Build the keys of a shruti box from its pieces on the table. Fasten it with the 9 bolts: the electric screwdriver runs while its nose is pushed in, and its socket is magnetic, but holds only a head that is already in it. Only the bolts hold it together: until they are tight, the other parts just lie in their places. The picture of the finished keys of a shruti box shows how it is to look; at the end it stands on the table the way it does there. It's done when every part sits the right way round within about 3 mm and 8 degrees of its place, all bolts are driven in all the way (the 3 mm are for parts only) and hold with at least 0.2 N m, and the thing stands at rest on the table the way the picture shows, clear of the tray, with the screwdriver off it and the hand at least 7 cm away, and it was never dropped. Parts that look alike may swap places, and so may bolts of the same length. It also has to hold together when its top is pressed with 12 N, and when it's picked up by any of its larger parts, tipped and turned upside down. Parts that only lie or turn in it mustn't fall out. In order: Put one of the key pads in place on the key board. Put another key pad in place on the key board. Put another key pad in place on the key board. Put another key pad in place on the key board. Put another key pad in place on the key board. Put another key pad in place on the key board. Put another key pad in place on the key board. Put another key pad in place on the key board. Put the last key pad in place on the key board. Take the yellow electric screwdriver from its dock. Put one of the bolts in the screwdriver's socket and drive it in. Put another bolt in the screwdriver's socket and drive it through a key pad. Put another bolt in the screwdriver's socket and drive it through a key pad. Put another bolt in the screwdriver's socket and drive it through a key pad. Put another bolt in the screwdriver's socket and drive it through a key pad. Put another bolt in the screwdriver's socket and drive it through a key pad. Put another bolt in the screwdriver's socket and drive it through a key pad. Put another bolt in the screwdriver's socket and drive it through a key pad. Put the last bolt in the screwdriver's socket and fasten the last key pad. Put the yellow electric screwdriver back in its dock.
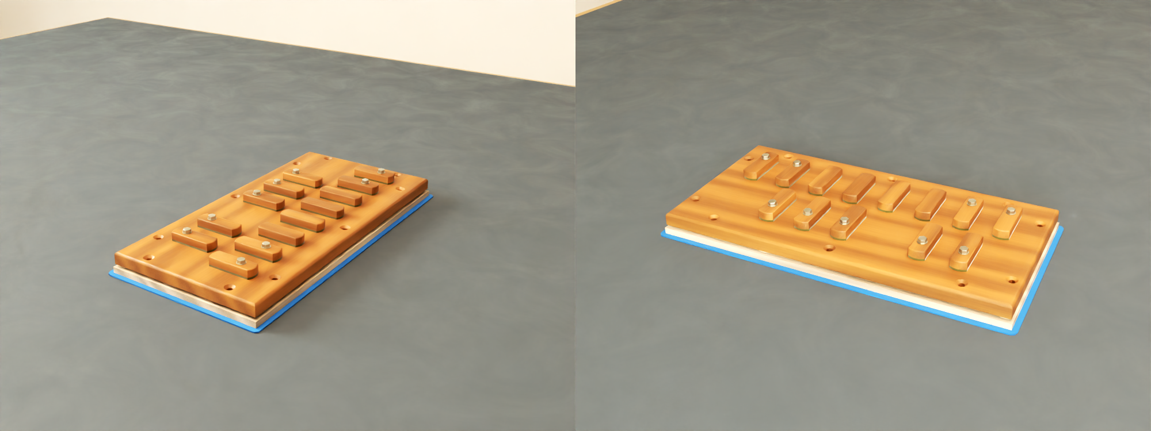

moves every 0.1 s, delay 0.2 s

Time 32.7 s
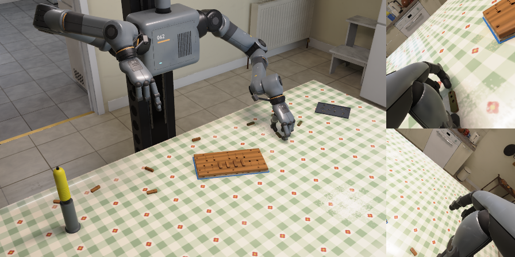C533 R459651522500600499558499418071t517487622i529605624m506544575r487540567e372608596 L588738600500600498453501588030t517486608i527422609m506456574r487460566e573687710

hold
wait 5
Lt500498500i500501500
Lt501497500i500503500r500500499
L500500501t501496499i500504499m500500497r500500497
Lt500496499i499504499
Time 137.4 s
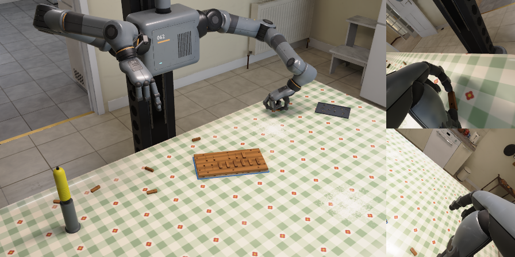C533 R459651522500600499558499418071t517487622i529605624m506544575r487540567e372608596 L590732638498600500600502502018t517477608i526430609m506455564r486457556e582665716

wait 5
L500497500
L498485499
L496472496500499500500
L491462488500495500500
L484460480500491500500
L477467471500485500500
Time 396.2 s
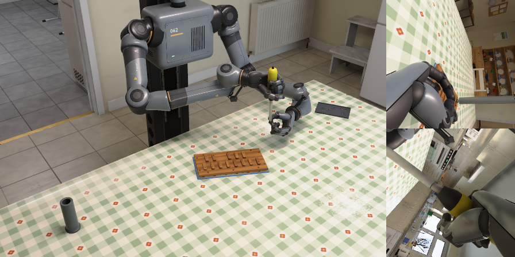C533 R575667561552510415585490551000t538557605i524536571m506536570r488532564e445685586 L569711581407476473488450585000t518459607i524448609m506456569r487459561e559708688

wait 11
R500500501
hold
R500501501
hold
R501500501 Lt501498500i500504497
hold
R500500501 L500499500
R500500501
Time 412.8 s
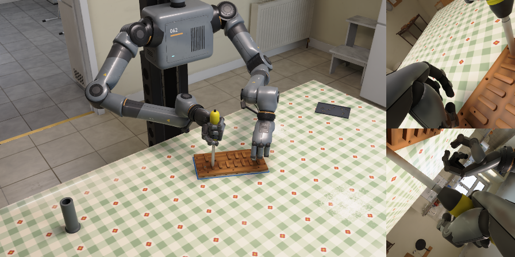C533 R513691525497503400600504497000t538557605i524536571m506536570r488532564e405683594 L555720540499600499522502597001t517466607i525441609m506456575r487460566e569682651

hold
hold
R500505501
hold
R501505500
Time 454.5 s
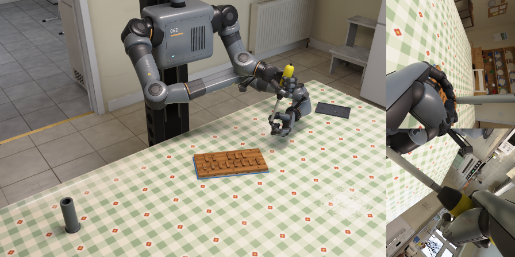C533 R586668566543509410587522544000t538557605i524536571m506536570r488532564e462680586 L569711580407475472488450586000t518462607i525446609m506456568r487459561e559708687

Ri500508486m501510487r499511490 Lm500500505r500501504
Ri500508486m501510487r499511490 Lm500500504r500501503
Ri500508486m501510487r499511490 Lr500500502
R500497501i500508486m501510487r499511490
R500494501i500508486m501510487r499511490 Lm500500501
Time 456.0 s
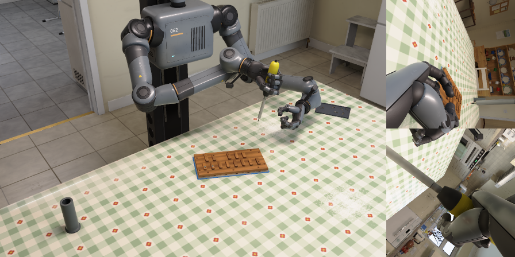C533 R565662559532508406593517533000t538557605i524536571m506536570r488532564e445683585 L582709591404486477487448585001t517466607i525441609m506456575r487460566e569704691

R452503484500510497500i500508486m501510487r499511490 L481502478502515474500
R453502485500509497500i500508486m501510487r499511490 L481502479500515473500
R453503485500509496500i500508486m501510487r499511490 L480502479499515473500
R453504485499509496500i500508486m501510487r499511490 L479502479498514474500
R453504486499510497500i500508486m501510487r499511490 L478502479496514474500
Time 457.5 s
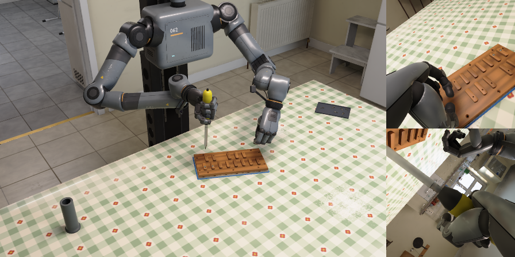C533 R507681540497502400600504497000t538557605i524536571m506536570r488532564e400692607 L556718560478597513509488599001t517466607i525441609m506456575r487460566e575688664

R500501501i500508486m501510487r499511490 L488503491491507490500
Ri500508486m501510487r499511490 L495502496496503496500
Ri500508486m501510487r499511490
Ri500508486m501510487r499511490 L500500501
Ri500508486m501510487r499511490
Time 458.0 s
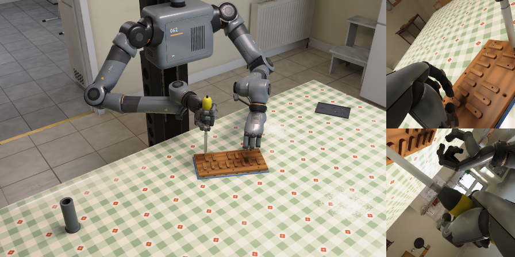C533 R507685540497502400600504497000t538557605i524536571m506536570r488532564e400692608 L550720555499600499522501597001t517466607i525441609m506456575r487460566e573689663

Ri500508486m501510487r499511490
Ri500508486m501510487r499511490
Ri500508486m501510487r499511490
Ri500508486m501510487r499511490
Ri500508486m501510487r499511490
Ri500508486m501510487
Ri500508486m501510487
Ri500508486m501510487r499511489
Ri500508486m501510487r499511489
Ri500508486m501510487r499511490
Ri500508487m501510487r499511490
Ri500508487m501510487r499511490
Ri500508487m501510487r499511490
Ri500508486m501510487r499511490
Ri500508486m501510487
Ri500508486m501510487
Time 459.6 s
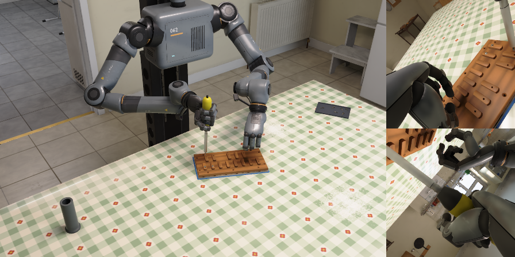C533 R507685540497502400600504497000t538557605i524536571m506536570r488532564e400692608 L550720555499600499522501597001t517466607i525441609m506456575r487460566e573689663

Ri500508486m501510487r499512490
Ri500508486m501510487r499512490
Ri500508486m501510487r499512490
Ri500508486m501510487r499511490
R501501501i500508486m501510487r499511490
R502502502i500508486m501510487
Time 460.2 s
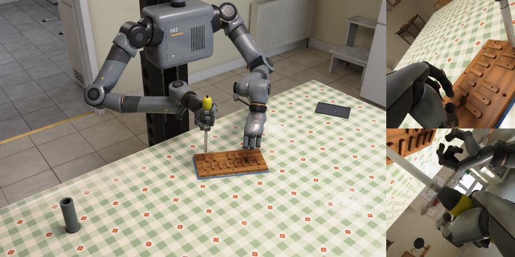C533 R507685540497502400600504497000t538557605i524536571m506536570r488532564e400692608 L550720555499600499522501597001t517466607i525441609m506456575r487460566e573689663

R503503502i500508486m501510487
R502503502i500508486m501510487
R501503501i500508486m501510487r499512490
R500502501i500508486m501510487r499512490
R499501501i500508486m501510487r499512490
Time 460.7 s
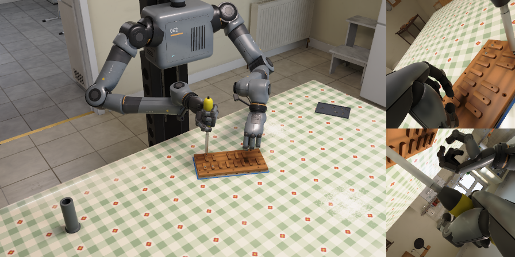C533 R508686541497502400600504497000t538557605i524536571m506536570r488532564e401693609 L550720555499600499522501597001t517466607i525441609m506456575r487460566e573689663

R499501500i500508486m501510487r499511490
Ri500508486m501510487r499511490
Ri500508486m501510487
R499499500i500508486m501510487r499512490
Ri500508486m501510487r499512490
R499500500i500508486m501510487r499512490
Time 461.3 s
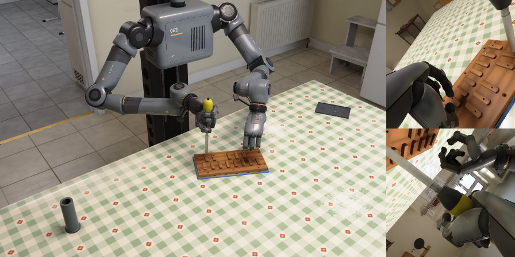C533 R508687540497502400600504497000t538557605i524536571m506536570r488532564e401693609 L550720555499600499522501597001t517466607i525441609m506456575r487460566e573689663

R500501500i500508486m501510487r499511490
R501501501i500507486m501510487r499511490
R501501501m501510487
R500501500m501510487r499512490
R500502500m501510487r499512490
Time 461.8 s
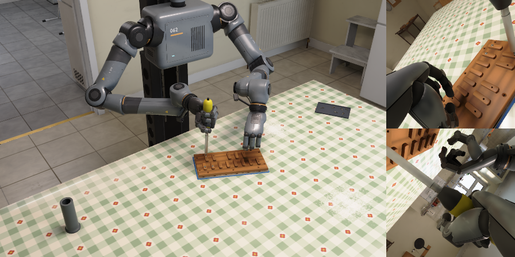C533 R508688541497503400600504497000t538557605i524536571m506536570r488532564e401694609 L550720555499600499522501597001t517466607i525441609m506456575r487460566e573689664

R500502500m501510487r499512490
Rm501510487r499511490
R500501500m501510487r499511490
R500502500m501510487
Rm501510487
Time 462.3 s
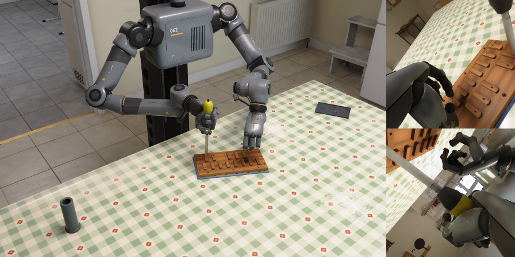C533 R508689540497503400600504497000t538557605i524536571m506536570r488532564e401694610 L550720555499600499522501597001t517466607i525441609m506456575r487460566e573689663

Rm501510487
Rm501510487
Rm501510487
Ri500507486m501510487
Ri500507486m501510487
Ri500507486m501510487
Ri500507486m501510487
Ri500507486m501510487
Ri500507486m501510487
Ri500507486m501510487
Ri500507486m501510487r499512490
Ri500507486m501510487r499512490
Ri500507486m501510487r499511490
Ri500507486m501510487r499511490
Ri500507486m501510487r499511490
R500502500i500507486m501510487r499511490
R500504500i500507486m501510487r499511490
R500506500i500507486m501510487r499511490
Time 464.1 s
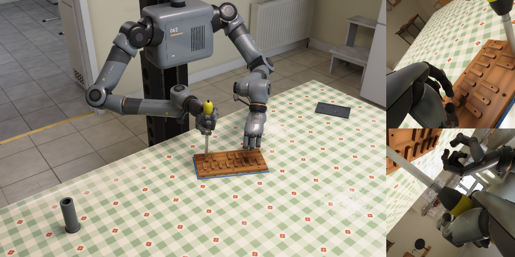C533 R508689540497503400600504497000t538557605i524536571m506536570r488532564e401694610 L550720555499600499522501597001t517466607i525441609m506456575r487460566e573689663

R500506500i500507486m501510487r499511490
Ri500507486m501510487r499511490
Ri500507486m501510487r499511490
Ri500507486m501510487r499511490
R500505500i500507486m501510487r499511490
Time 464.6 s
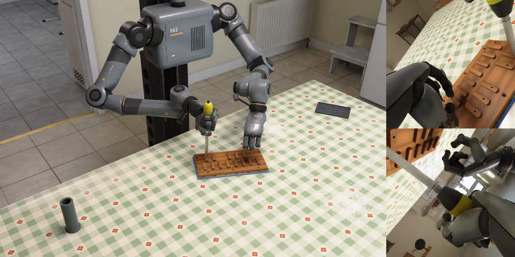C533 R508690540497503400600504497000t538557605i524536571m506536570r488532564e401694610 L550720555499600499522501597001t517466607i525441609m506456575r487460566e573689663

Ri500507486m501510487r499511490
Ri500507486m501510487r499511490
Ri500507486m501510487r499511490
R500505500i500507486m501510487r499511490
Ri500507486m501510487r499511490
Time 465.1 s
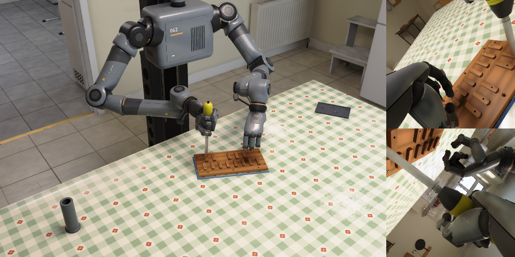C533 R508690540497503400600504497000t538557605i524536571m506536570r488532564e401694610 L550720555499600499522501597001t517466607i525441609m506456575r487460566e573689663

Ri500507486m501510487r499511490
R500505500i500507486m501510487r499511490
Ri500507486m501510487r499511490
Ri500507486m501510487r499511490
R500505500i500507486m501510487r499511490
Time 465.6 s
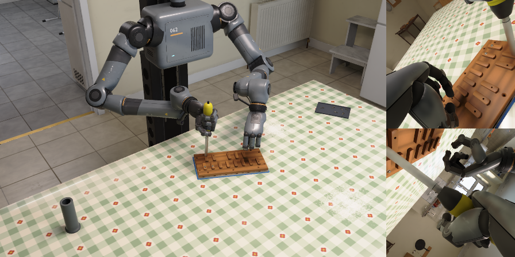C533 R508691540497503400600504497000t538557605i524536571m506536570r488532564e401694610 L550720555499600499522501597001t517466607i525441609m506456575r487460566e573689663

Ri500507486m501510487r499511490
Ri500507486m501510487r499511490
R500505501i500507486m501510487r499511490
Ri500507486m501510487r499511490
R500505500i500507486m501510487r499511490
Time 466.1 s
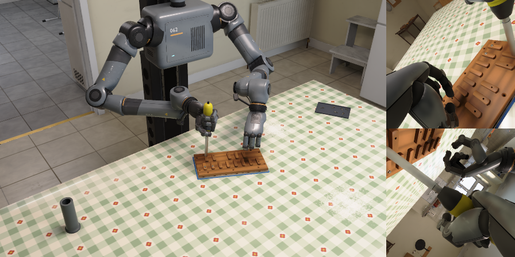C533 R508691540497503400600504497000t538557605i524536571m506536570r488532564e401694610 L550720555499600499522501597001t517466607i525441609m506456575r487460566e573689664

Ri500507486m501510487r499511490
R500505500i500507486m501510487r499511490
Ri500507486m501510487r499511490
Ri500507486m501510487r499511490
Ri500507486m501510487r499511490
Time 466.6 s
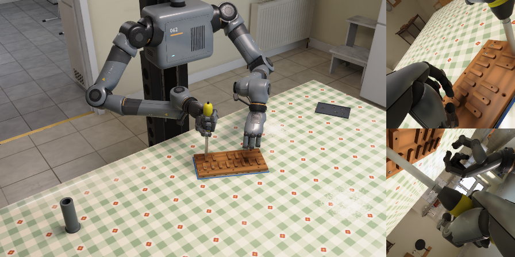C533 R508691540497503400600504497000t538557605i524536571m506536570r488532564e401695611 L550720555499600499522501597001t517466607i525441609m506456575r487460566e573689664

R500505500i500507486m501510487r499511490
Ri500507486m501510487r499511490
Ri500507486m501510487r499511490
R500505500i500507485m501510487r500511490
Ri500507485m501510487
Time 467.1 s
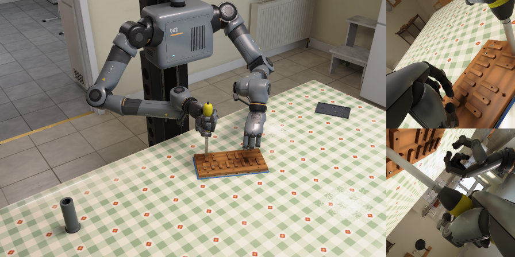C533 R508691540497503400600504497000t538557605i524536571m506536570r488532564e401695611 L550720555499600499522501597001t517466607i525441609m506456575r487460566e573689664

Ri500507486m501510488
R500505501i500507486m501510488
Ri500507486m501510488
R501505500i500507486m501510487
Ri500507486m501510487r500512490
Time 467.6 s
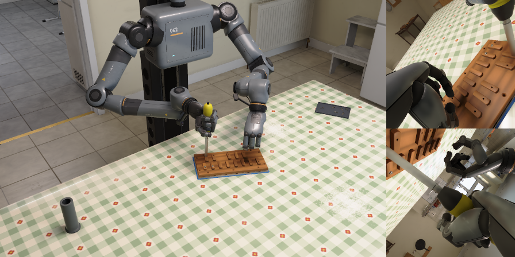C533 R508692540497503400600504497000t538557605i524536571m506536570r488532564e401695611 L550720555499600499522501597001t517466607i525441609m506456575r487460566e573689663

R500505500i500507486m501510487r500511490
Ri500507486m501510487r500511490
Ri500507485m501510487r500511490
R500505501499501500500i500507485m501510487r500511490
Ri500507485m501510487r500511490
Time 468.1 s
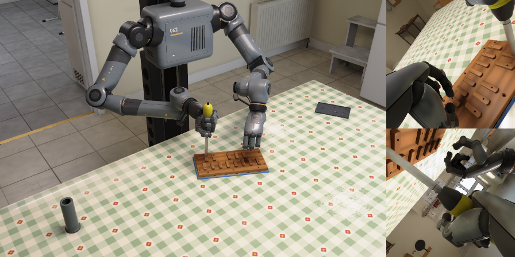C533 R508692540497503400600504498000t538558605i524536571m506536570r488532564e401695611 L550720555499600499522501597001t517466607i525441609m506456575r487460566e573689663

Ri500507486m501510487r500511490
Ri500507486m501510487r500511490
Ri500507486m501510487r500511490
Ri500507485m501510487r500511490
Ri500507485m501510487r500511490
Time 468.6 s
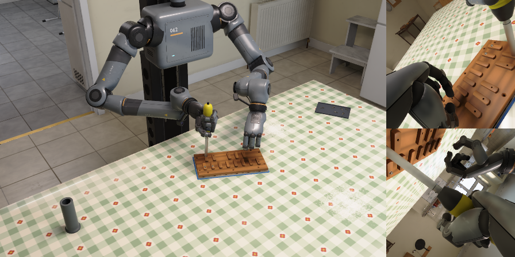C533 R508692540497503400600504497000t538558605i524536571m506536570r488532564e401695611 L550720555499600499522501597001t517466607i525441609m506456575r487460566e573689664

Ri500507485m501510487r500511490e529544559
Ri500507486m501510487r500511490
Ri500507486m501510487r500511490
Ri500507486m501510487r500511490
R500506499i500507486m501510487r500511490
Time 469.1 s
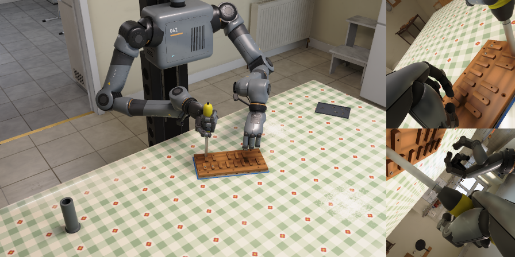C533 R508692541497503400600505497000t538558605i524536571m506536570r488532564e408705625 L550720555499600499522501597001t517466607i525441609m506456575r487460566e573690663

Ri500507486m501510487r500511490
Ri500507486m501510487r500511490
Ri500507486m501510487r500511490
Ri500507486m501510487r500511490
Ri500507486m501510487r500511490
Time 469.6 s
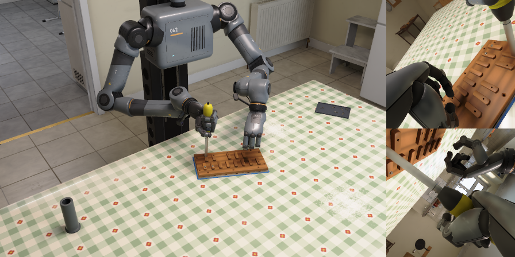C533 R508692540497503400600504497000t538558605i524536571m506536570r488532564e408705625 L550720555499600499522501597001t517466607i525441609m506456575r487460566e573690663

Ri500507486m501510487r500511490
Ri500507486m501510487r500512490
Ri500507486m501510487r500512490
Ri500507486m501510487r500511490
Ri500507486m501510487r500511490
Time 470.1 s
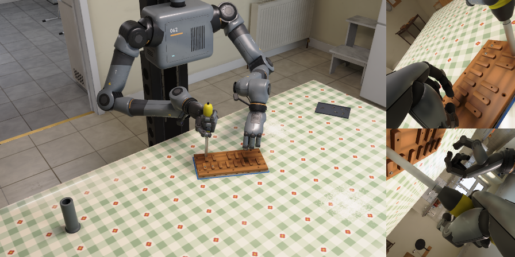C533 R508692540497503400600504497000t538558605i524536571m506536570r488532564e408705625 L550720555499600499522501597001t517466607i525441609m506456575r487460566e573690663

Ri500507486m501510487r500511490
Ri500507486m501510487r500512490
Ri500507486m501510487r500512490
Ri500507486m501510487r500512490
Ri500507486m501510487r500511490
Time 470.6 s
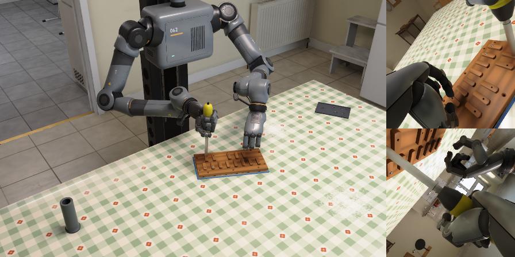C533 R508692540497503400600504497000t538558605i524536571m506536570r488532564e408705625 L550720555499600499522501597001t517466607i525441609m506456575r487460566e573690663

Ri500507486m501510487r500511490
Ri500507486m501510487r500511490
Ri500507486m501510487r500512490
Ri500507486m501510487r500512490
Ri500507486m501510487r500512490
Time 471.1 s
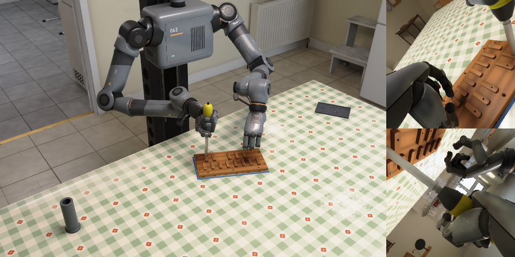C533 R508692540497503400600504497000t538558605i524536571m506536570r488532564e408705625 L550720555499600499522501597001t517466607i525441609m506456575r487460566e573690663

Ri500507486m501510487r500511490
Ri500507486m501510487r500511490
Ri500507486m501510487r500512490
Ri500507486m501510487r500512490
Ri500507486m501510487r500512490
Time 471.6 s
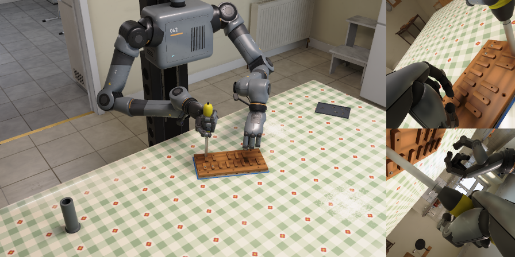C533 R508692540497503400600504497000t538558605i524536571m506536570r488532564e408705625 L550720555499600499522501597001t517466607i525441609m506456575r487460566e573690663

Ri500507486m501510487r500512490
Ri500507486m501510487r500512490
Ri500507486m501510487r500512490
R501503500i500507486m501510487r500512490 L503496502
R500500500i500507486m501510487r500512490 L509486507500499500500
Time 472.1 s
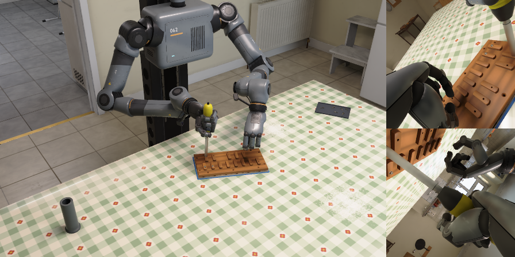C533 R508692540497503400600504497000t538558605i524536571m506536570r488532564e408705625 L550720555499600499522501597001t517466607i525441609m506456575r487460566e573690663

R500494501i500507486m501510487r500511490 L519480514500498500500
R500486502i500507486m501510487r500511490 L531483523500496500500
R500476501i500507486m501510487r500512490 L539490530500494500500
R499468501i500507486m501510487r500512490 L541496532500492500500
R499465500i500507486m501510487r500512490 L541499532500492500500
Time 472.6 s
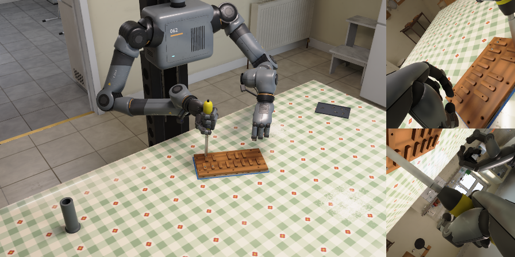C533 R508686540497502400600504497000t538558605i524536571m506536570r488532564e408704622 L562713564499600498517502599001t517466607i525441609m506456575r487460566e580690673

R500465499i500507486m501510487r500512490 L541500532501492500500
R501466500i500507486m501510487r500512490 L541500532501493500500
R503466502i500507486m501510487r500512490 L540500532500493500500
R507467504i500507486m501510487r500512490 L539500532500492500500
R512469506501499500500i500507486m501510487r500511490 L539500532501492500500
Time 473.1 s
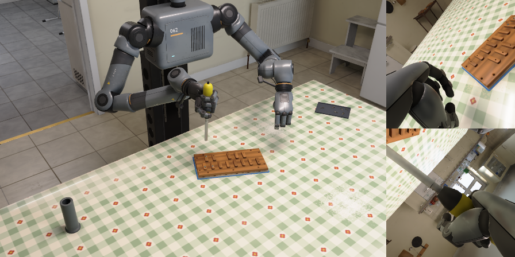C533 R508668540497502400600504497000t538558605i524536571m506536570r488532564e410700611 L584713582499600498502502600001t517466607i525441609m506456575r487460566e586690691

R517474507501498500500i500507486m501510487r500511490 L539500532501492500500
R521478508501498499500i500507486m501510487r500512490 L539501531500492500500
R523482509501498499500i500507486m501510487r500512490 L540501531500493500500
R524486510i500507486m501510487r500512490 L540501532501493500500
R525489510501498500500i500507486m501510487r500511490 L540501532501492500500
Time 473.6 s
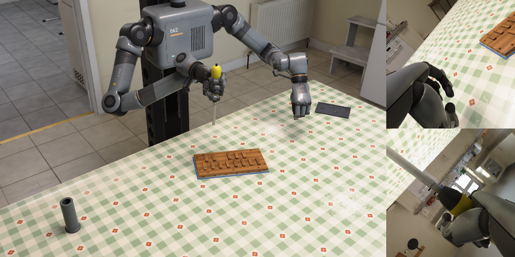C533 R518655544500502400600504500000t538558605i524536571m506536570r488532564e421697601 L606713599499600498488502599001t517466607i525441609m506456575r487460566e589688708

R524491510501497500500i500507486m501510487r500511490 L540501531500492500500
R524493510i500507486m501510487r500512490 L540500531500492500500
R524494510501498499500i500507486m501510487r500512490 L541499531500492500500
R524494509501497499500i500507486m501510487r500512490 L542499531500493499500t500499500
R524494509500497500500i500507486m501510487r500511490 L541500532500493499500
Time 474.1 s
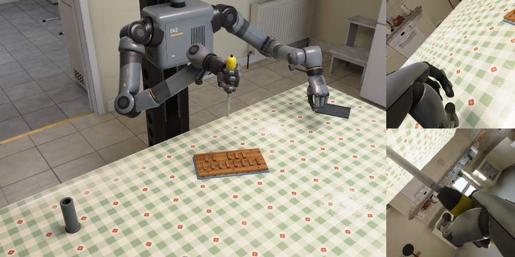C533 R531650549503503400600503503000t538558605i524536571m506536570r488532564e435696596 L628713616499600498473502596001t517466607i525441609m506456575r487460566e589685720

R523494510500498500500i500507486m501510487r500511490 L540501532501492500500
R523494510501498500500i500507486m501510487r500512490 L540501532501492500500
R524494510501497500500i500508486m501510487r500512490 L540503532500492500500
R525494510i500508486m501510487r500512490 L538509531500493500500
R524493510501497499500i500507486m501510487r500511490 L533519526500494500500
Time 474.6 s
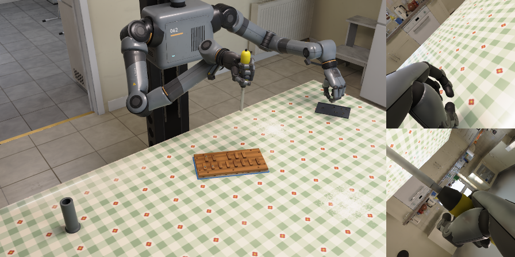C533 R544647554507503400600504508000t538558605i524536571m506536570r488532564e447693594 L650714633500600498460502591000t517465607i525441609m506456575r487460566e589681727

R524494510i500507486m501510487r500511490 L524533519500496499500
R523495509501498500500i500507486m501510487r500512490 L515540511
R523495509501497500500i500508486m501510487r500512490 L508537505
R523494510i500508486m501510487r500512490 L504526502
R523494510500498500500i500507486m501510487r500511490 L501512501
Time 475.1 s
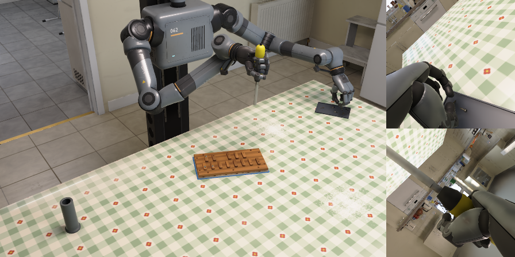C533 R558645559512503401599503512000t538558605i524536571m506536570r488532564e458690594 L662730642500600498454502589000t517465607i525441609m506456575r487460566e587684726

R523494510500497499500i500507486m501510487r500511490
R523494510501497499500i500507486m501510487r500512490e517489498
R524494510501497500500i500508486m501510487r500512490e515483493
R523494509i500508486m501510487r500512490e514479490
R518495507501498500500i500508486m501510487r500511490e510482491
